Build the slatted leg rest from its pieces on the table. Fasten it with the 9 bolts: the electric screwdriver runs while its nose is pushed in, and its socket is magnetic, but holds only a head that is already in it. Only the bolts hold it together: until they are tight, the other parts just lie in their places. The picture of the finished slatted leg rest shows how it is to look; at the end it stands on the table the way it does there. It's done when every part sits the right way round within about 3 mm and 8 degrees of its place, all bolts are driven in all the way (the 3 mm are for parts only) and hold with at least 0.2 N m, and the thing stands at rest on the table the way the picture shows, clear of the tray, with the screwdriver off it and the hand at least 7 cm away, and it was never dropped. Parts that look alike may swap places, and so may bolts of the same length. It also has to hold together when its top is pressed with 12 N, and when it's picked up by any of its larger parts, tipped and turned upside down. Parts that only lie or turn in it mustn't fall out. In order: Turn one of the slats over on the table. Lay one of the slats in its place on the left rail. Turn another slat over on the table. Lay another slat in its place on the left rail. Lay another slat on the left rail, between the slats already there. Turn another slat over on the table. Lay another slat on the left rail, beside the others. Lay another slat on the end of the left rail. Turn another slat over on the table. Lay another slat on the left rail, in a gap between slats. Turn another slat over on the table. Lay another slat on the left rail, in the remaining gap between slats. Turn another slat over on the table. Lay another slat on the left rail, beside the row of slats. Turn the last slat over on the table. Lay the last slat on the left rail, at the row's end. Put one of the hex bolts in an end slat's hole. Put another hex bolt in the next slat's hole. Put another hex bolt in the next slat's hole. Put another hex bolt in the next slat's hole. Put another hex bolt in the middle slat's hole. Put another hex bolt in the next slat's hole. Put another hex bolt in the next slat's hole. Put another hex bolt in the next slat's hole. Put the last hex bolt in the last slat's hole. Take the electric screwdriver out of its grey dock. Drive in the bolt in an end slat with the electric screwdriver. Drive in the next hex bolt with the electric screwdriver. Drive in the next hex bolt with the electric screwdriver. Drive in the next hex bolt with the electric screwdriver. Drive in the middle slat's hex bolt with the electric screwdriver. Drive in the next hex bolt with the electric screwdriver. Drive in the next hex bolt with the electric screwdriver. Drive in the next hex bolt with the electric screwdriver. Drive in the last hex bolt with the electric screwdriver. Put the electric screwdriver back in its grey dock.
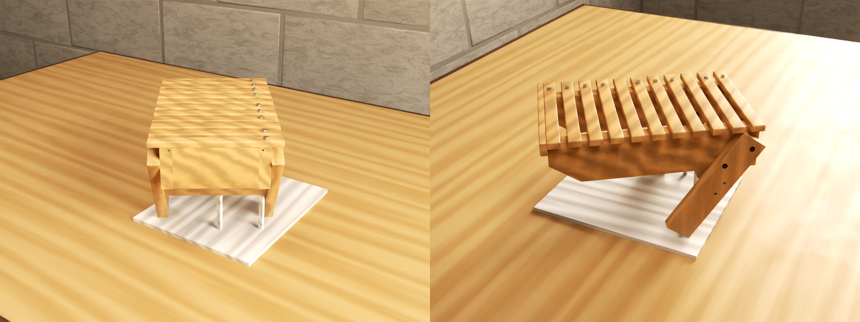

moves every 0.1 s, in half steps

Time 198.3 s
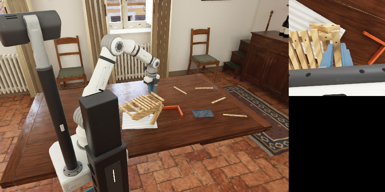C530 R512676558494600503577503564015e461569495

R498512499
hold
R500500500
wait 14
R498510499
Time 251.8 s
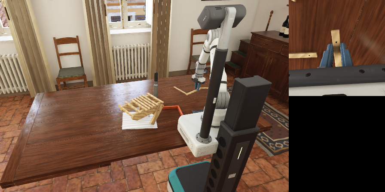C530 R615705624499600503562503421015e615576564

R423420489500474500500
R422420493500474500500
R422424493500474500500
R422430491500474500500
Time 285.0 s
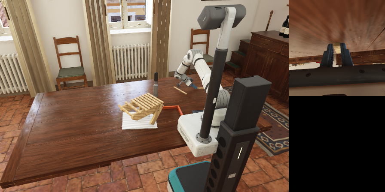C530 R627719658579561500498503600015e594617592

R500468500500500507500
R501458498499500519500
R501452498498500528500
R500448500498500535500
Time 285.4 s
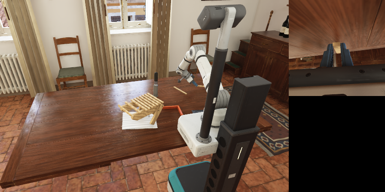C530 R627711657571571500497503600015e597607588

R497448501499500538500
R498448499499500538500
R500448500499500538500
R500452500499500538500
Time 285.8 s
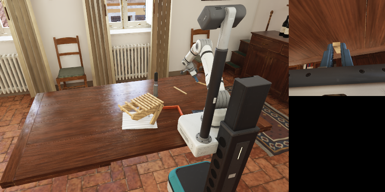C530 R626701657549587499496503600015e605595581

R499456497498500539500
R498460499498500539500
R499462502499500538500
R499462502499500538500
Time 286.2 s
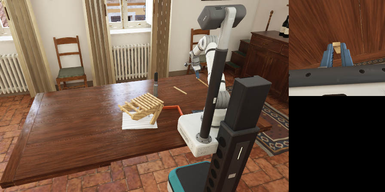C530 R625692657523597498495503600015e613588576

R497462501499500538500
R497466501499500540500
R497470501498500539500
R498472499499500538500
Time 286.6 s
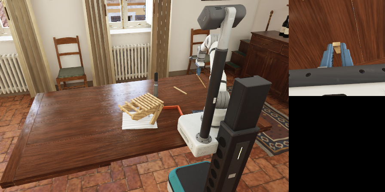C530 R624684658495600497494503600015e620586574

R497474498499502538500
R497480498498502539500
R497486498498500539500
R496490499499500538500
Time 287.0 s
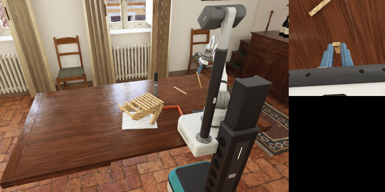C530 R623680657467594496494503600015e627588574

R496492499499500538500
R497496501499500538500
R499500502499500540500
R499502502499500540500
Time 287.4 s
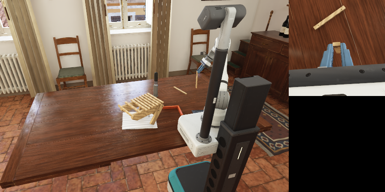C530 R622679657442582495493502600015e634593577

R507508500499500538500
R524516500498500535500
R549522499499500531500
R570528499499500519500
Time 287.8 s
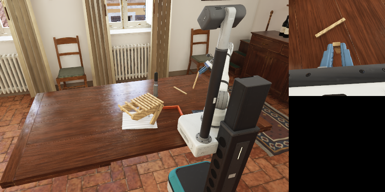C530 R627681657424564494493501600015e644603581

R582532500501500503500
R587536501501500484500
R584540501500500471500
R573542503500500464500
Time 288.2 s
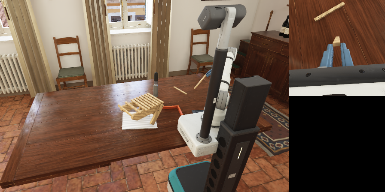C530 R645689658428569494493501600016e652611583

R560542504501500460500
R551544503502500458500
R547544503502500461500
R542548502502500461500
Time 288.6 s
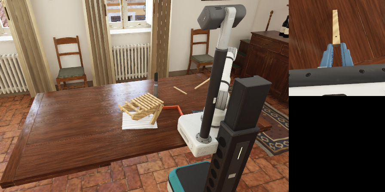C530 R657698658450586495493502600016e651611583

R538550501501500460500
R532552502501500460500
R528554502502500461500
R520556499501500462500
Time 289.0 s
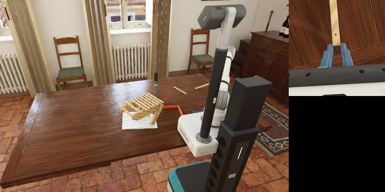C530 R664710659476597496494503600016e648609584

R513552499502500465500
R507546500502500472500
R504536501502500479500
R500524500500500486500
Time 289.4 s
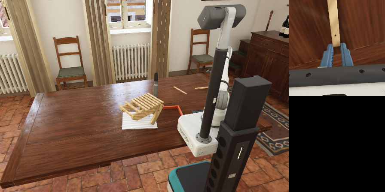C530 R667720659496600497494503600015e643610586

R500514500501500491500
hold
R501500498500500500514
R500498500500500500513
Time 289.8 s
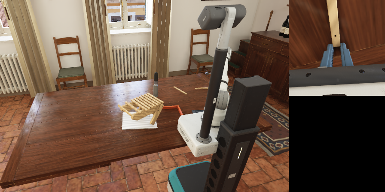C530 R667722659500600497495503600015e642610586

hold
hold
hold
hold
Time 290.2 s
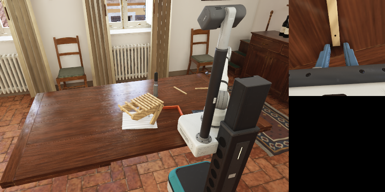C530 R667722659500600498495502600028e642610586

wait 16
R500492500
R497484501
R481480499
R464482500
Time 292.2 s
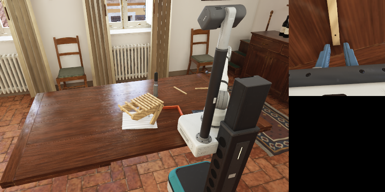C530 R665719659500600498495502600028e641608585

R455488499
R458496498
R471498500
R483500500
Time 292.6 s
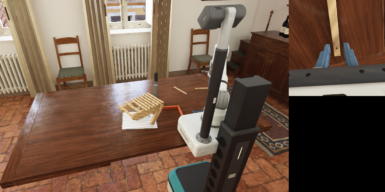C530 R657718659500600498495502600028e637605585

R493500500
hold
hold
hold
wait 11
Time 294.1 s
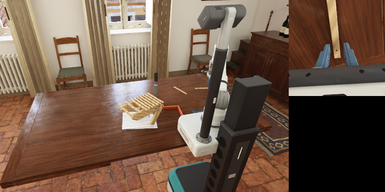C530 R656718659500600498495502600028e636605585

R500504500
R498510499
R498514499
R499512497498498499500
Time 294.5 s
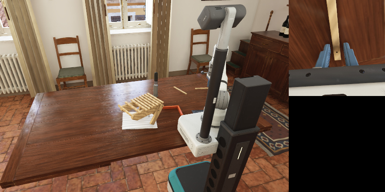C530 R656720659500600497494503600028e636606586

R499510497
R499506497
hold
hold
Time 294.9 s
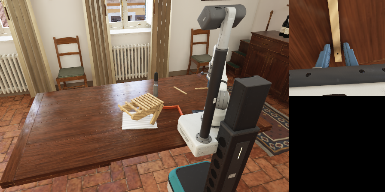C530 R656721658500600497494503600028e636607586

R500500500502500501483
hold
R500500500500500500500
hold
